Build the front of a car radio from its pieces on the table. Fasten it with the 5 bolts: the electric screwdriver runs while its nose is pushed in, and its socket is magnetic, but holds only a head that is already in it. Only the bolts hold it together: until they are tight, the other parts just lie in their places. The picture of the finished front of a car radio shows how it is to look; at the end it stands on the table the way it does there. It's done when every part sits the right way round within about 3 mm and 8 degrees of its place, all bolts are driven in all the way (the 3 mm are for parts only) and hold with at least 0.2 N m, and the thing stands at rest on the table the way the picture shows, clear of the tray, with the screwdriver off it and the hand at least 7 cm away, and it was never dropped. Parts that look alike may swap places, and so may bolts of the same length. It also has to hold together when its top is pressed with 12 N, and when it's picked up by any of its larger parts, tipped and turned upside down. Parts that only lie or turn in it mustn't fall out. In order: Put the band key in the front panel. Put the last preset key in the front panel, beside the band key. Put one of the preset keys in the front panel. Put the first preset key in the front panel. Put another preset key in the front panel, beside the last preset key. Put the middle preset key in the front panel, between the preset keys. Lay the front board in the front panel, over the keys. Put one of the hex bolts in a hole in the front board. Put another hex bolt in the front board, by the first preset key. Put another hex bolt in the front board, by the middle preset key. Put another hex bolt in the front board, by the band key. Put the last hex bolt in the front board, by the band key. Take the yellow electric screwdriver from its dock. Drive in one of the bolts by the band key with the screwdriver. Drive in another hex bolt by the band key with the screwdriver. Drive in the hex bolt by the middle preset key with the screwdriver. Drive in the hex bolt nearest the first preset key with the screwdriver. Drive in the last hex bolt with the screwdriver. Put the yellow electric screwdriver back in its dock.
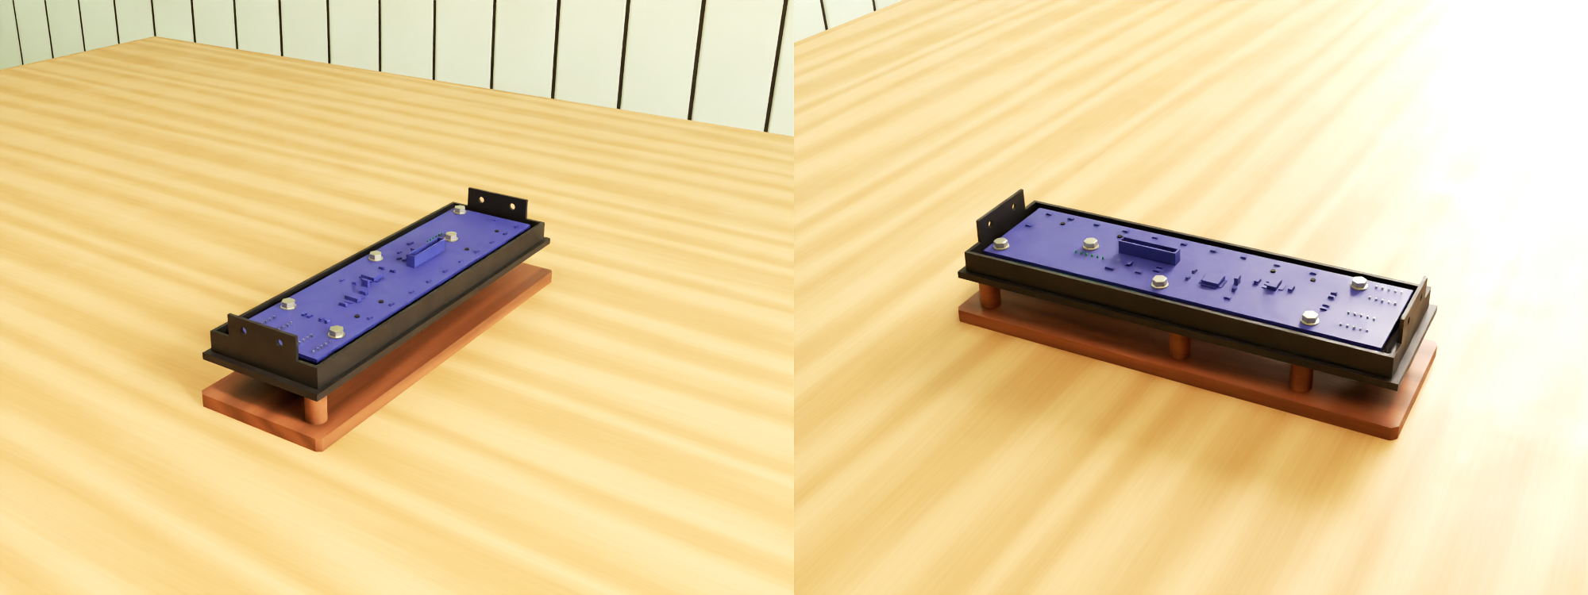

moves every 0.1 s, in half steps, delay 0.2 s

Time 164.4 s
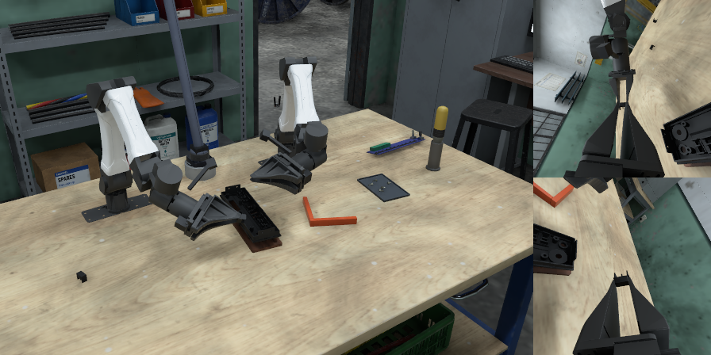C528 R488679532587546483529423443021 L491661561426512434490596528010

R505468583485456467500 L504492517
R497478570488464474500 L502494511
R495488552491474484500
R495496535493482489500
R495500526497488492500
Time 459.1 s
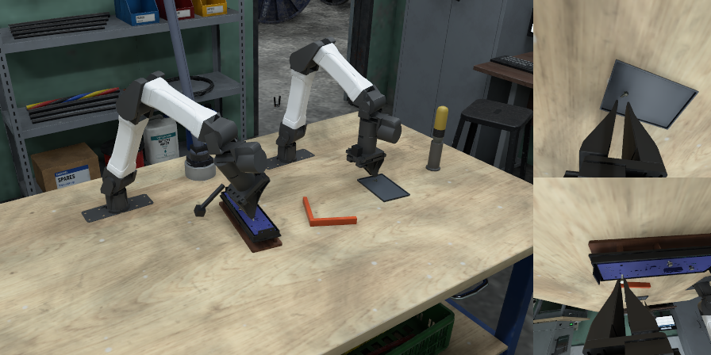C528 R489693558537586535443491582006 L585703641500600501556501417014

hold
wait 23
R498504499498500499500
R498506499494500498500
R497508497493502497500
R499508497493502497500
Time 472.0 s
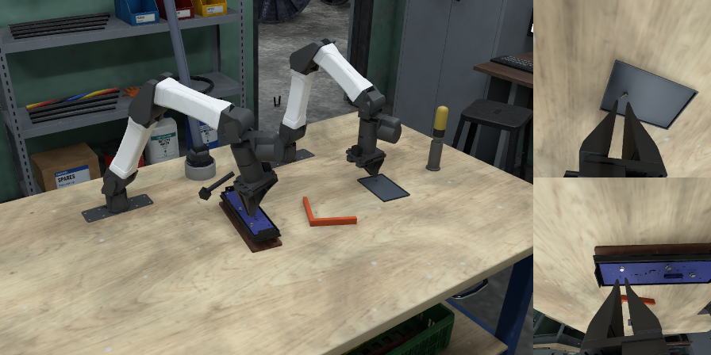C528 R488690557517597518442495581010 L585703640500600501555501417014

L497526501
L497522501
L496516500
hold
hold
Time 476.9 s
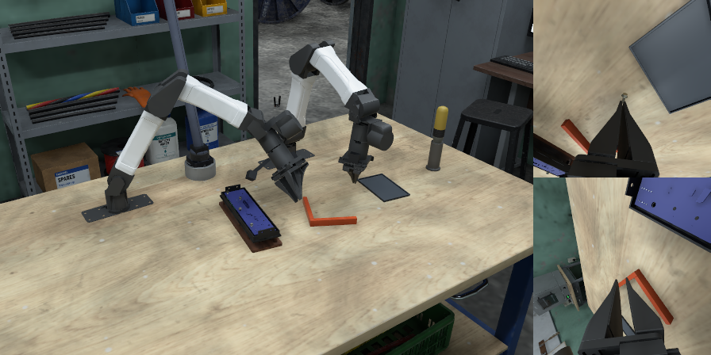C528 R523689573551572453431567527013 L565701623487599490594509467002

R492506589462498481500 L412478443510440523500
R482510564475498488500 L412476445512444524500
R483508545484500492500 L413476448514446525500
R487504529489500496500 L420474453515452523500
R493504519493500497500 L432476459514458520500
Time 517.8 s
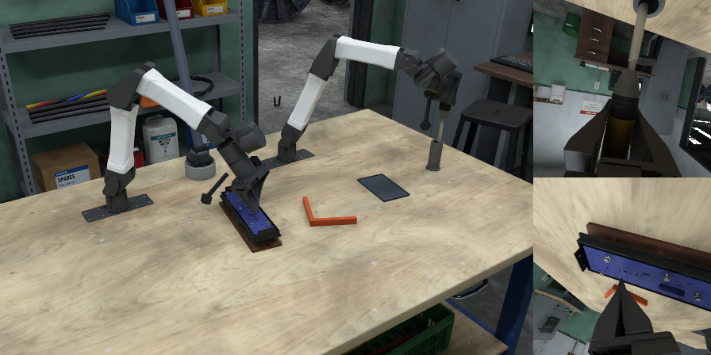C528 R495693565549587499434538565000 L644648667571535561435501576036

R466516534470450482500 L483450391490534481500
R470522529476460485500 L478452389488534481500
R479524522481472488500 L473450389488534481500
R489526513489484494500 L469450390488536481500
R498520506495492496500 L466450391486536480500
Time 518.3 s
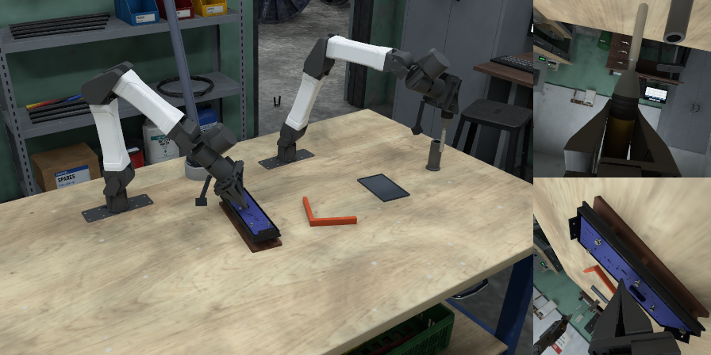C528 R487697573561579502423559523000 L640648642585538536459504591036

R501512503 L462450396484536481500
R496516505501498503500 L458448396484536481500
R474536507505500515500 L451446398484536479500
R458550514507500522500 L444442398484536479500
R442562519510502530500 L441440401482534480500
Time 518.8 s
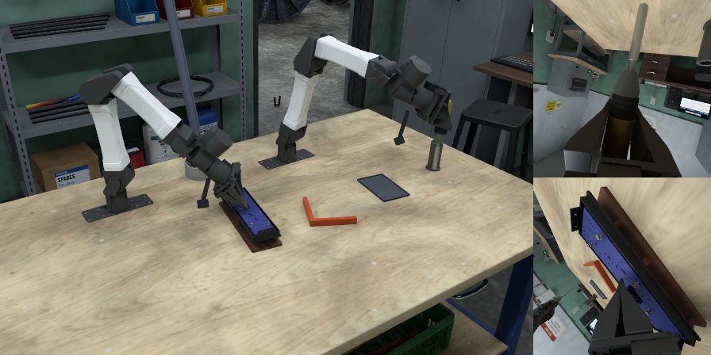C528 R486701574562578503423561518000 L628650616592538505492507599036

R428576520513504535500 L438438404482534480500
R425578523514504537500 L433436406480536480500
L429436411479536481500
L424434413479536481500
L420432417477536481500
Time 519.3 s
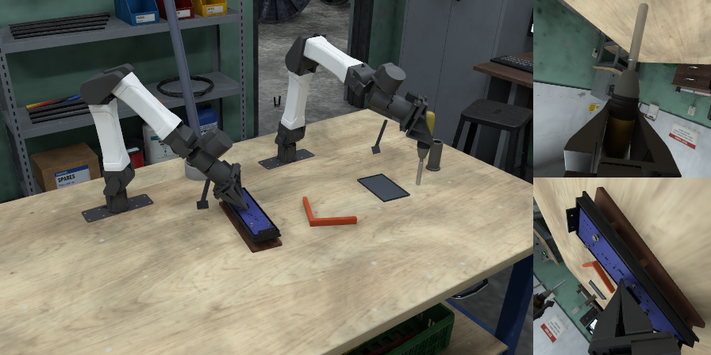C528 R486702574562579502422561517000 L610652593589536473525509596036

L416430421475538480500
L412428426475538482500
L410426434475536482500
L407424439474536484500
L402426444472536483500
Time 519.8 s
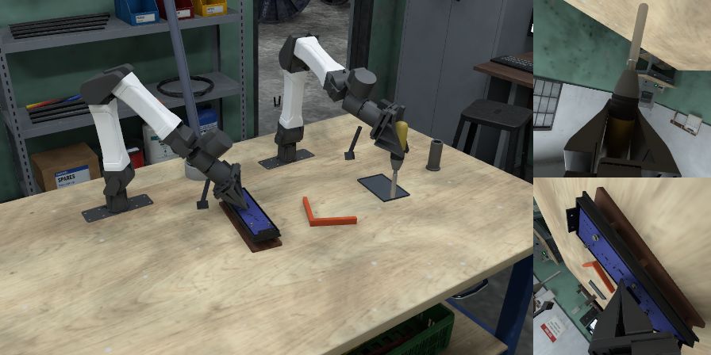C528 R486702574562579502422561517000 L588652576577532444555510583036

L400426447472536483500
L399428449471538485500
L399426451471538485500
L396424459469536486500
L395422467469536486500
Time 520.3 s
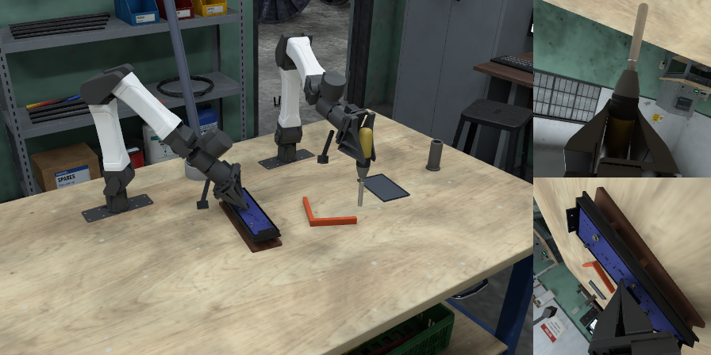C528 R486702574562579502422561517000 L562652565556527422580510560036

L394420475466536487500
L396420480466536487500
L394418486466536489500
L388418490466538489500
L389418494465538491500
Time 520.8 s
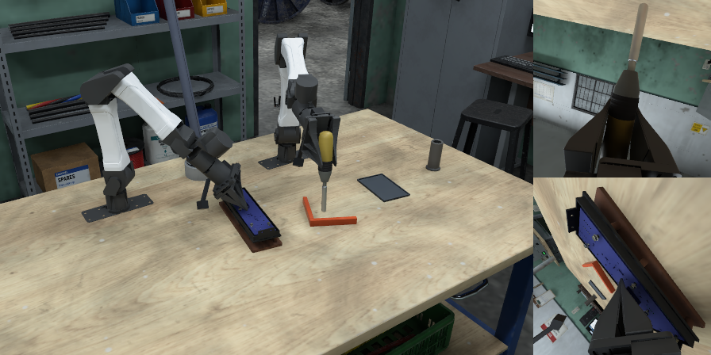C528 R486702574562579502422561517000 L533652560526520406596506528036

L389420499464536493500
L395422505464534493500
L407426508463532495500
L430434505465524497500
L451440501468516499500
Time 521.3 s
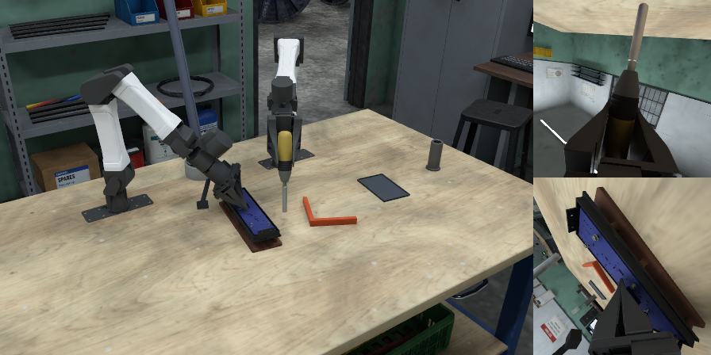C528 R486702574562579502422561517000 L509652562500514401600502500036

L473442498470508501500
L487440495
L495438492
L497436490473502503500
hold
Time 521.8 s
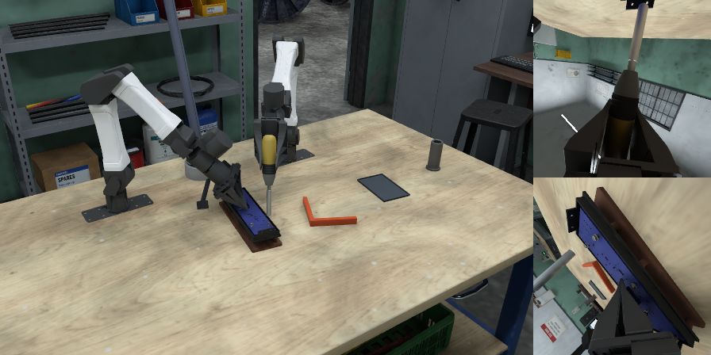C528 R486702574562579502422561517000 L501656564490510401600500490036

L495428490
hold
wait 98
L500428487475500503500
L501434485477500504500
L503440482479502505500
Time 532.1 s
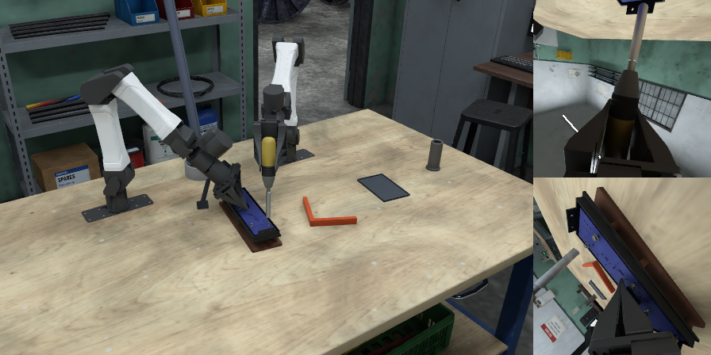C528 R486702574562578502422561517000 L501657564489511401599500489036

L505442476479502505500
L505440476479502505500
L503434482477500504500
L501436485478500502500
L503446486480498501500
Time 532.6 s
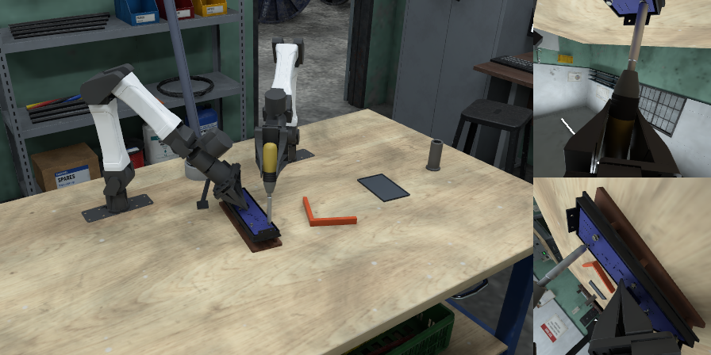C528 R486702574562578502422561517000 L502661563488515402599501488036

L503454486484498503500
L505460487487498501500
L505466487487498500500
L507472488489498500500
L506474489
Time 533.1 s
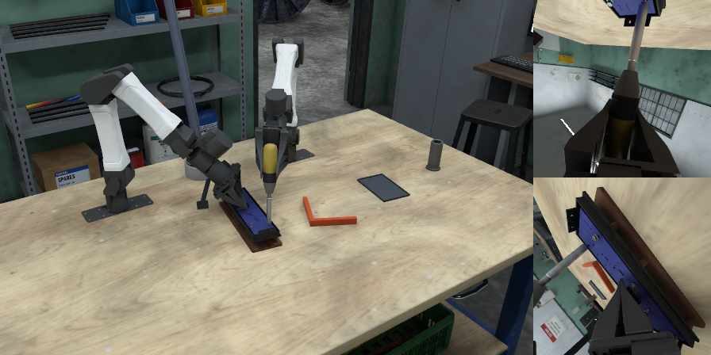C528 R486702574562578502422561517000 L502662563488515402599502488036

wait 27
L506474489
hold
hold
hold
hold
hold
hold
hold
hold
hold
hold
hold
hold
hold
hold
hold
hold
hold
hold
hold
hold
hold
hold
hold
hold
hold
L506474489490498498500
hold
hold
hold
hold
hold
hold
hold
hold
hold
hold
hold
hold
hold
hold
hold
hold
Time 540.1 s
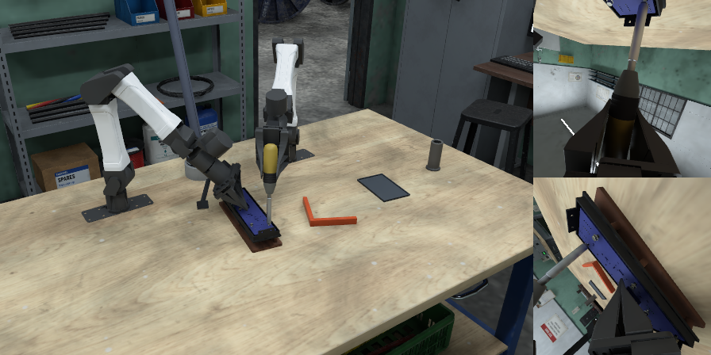C528 R486702574562578502422561517000 L502662563488515402599502488036

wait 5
L506474485492498499500
L502478473501498498500
L497480458511498498500
L497482452517498496500
L499484451518498496500
L500486455517498496500
L496496466518500496500
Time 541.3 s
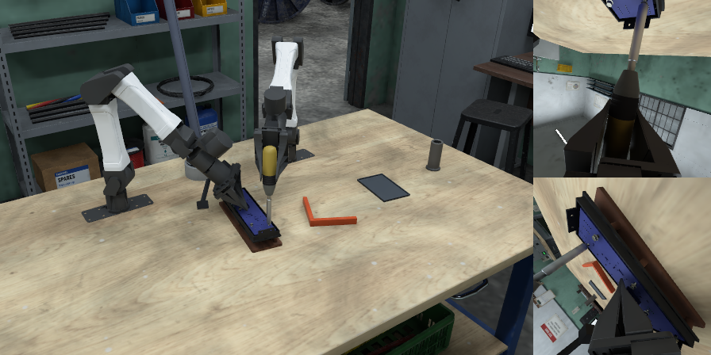C528 R486702574562578502422561517000 L501662559488528405599502488036

L502530490523498496500
L499568515528500493500
L507596537537498493500
L510622553548498492500
L510628557
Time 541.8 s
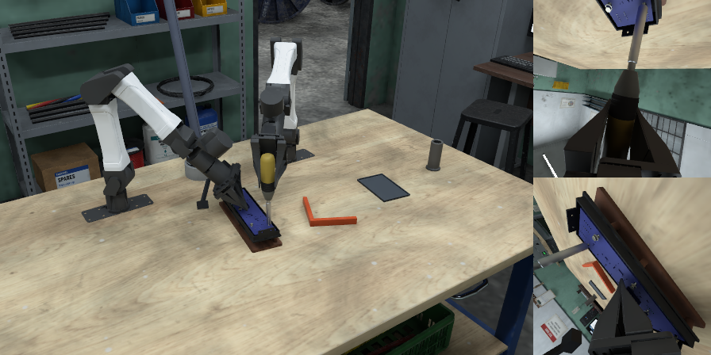C528 R486702574562578502423561517000 L500664554489543411599501488036

L512630560
L516634570543500495500
L517636579539500498500
L516638577
L514640571549498495500
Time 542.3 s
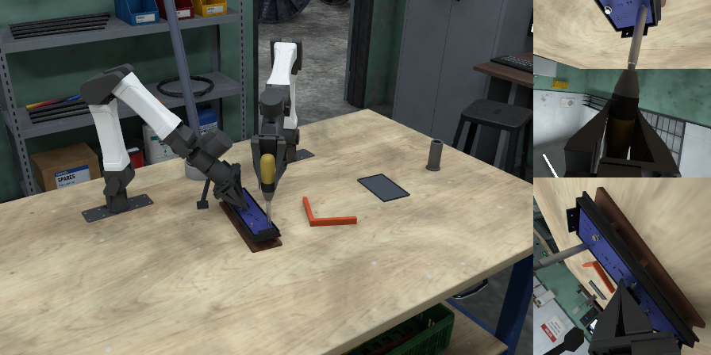C528 R486702574562578502423561517000 L500665554489542410599501488036

hold
L514642565
hold
hold
L511642566
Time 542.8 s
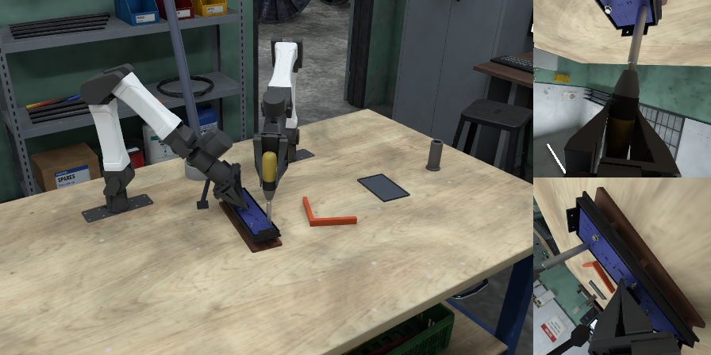C528 R486702574562578502423561517000 L501665556488537408599503488036

L511644566
hold
hold
L511644566
hold
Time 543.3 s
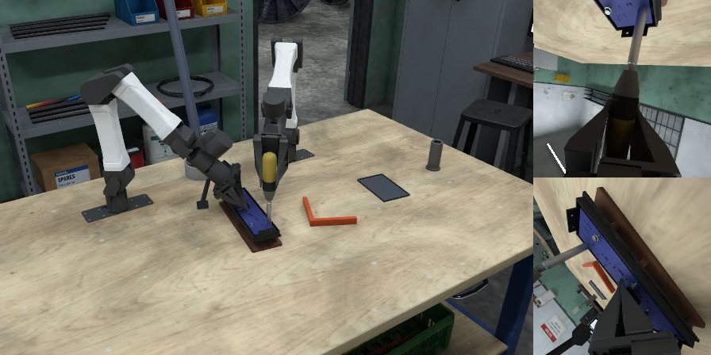C528 R486702574562578502423561517000 L501665556488537408599503488036

L514644565
L514644565556500493500
hold
L513646567
hold
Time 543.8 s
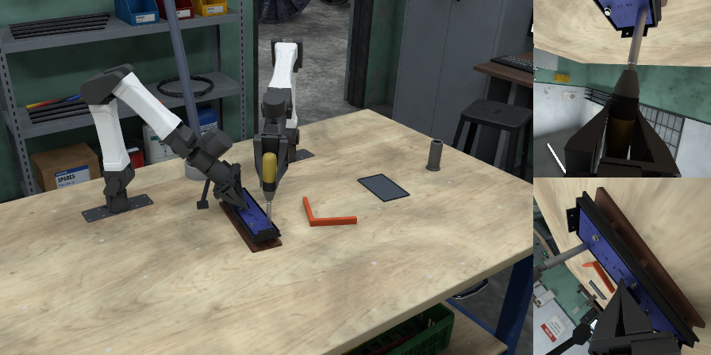C528 R486702574562578502423561517000 L501666556488537408599503488036

hold
L513648569
hold
L513648569
L511650568
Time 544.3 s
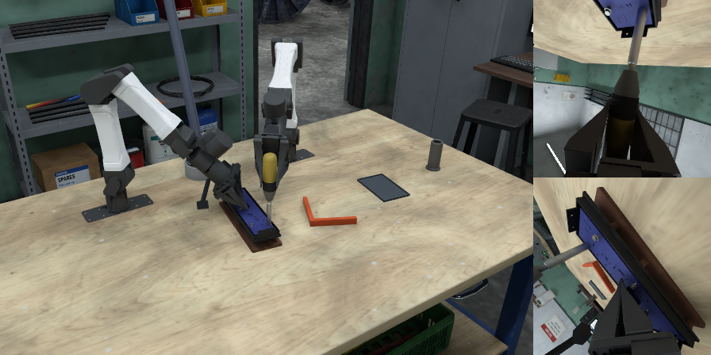C528 R486702574562578502423561517000 L501666556488537408599503488036

hold
L515650568
hold
L511650568
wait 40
L510628557548500492500
L509592540534500494500
L506558524521500495500
L502524507509500499500
L502484494496500500500
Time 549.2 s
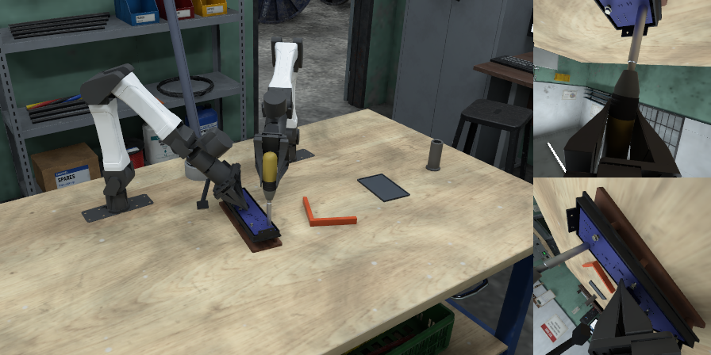C528 R486702574562578502423561517000 L501665556488536407599503488036

L497440484480500501500
L499420480476500502500
L503408482
L498394482
L496378482
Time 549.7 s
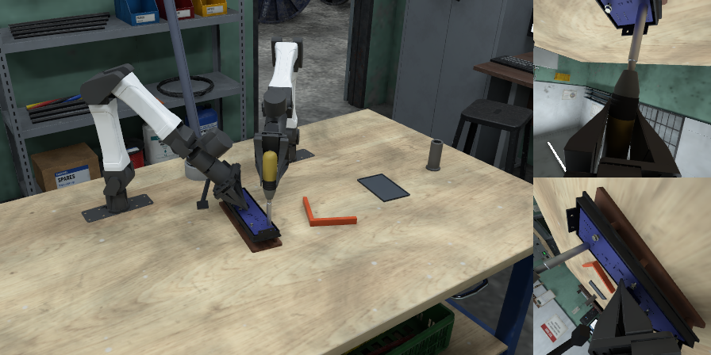C528 R486702574562578503423561517000 L502663556488536407599503488036

L493366478
L493370480468506505500
L493388480469512508500
L486408482468520511500
L486422482465526513500
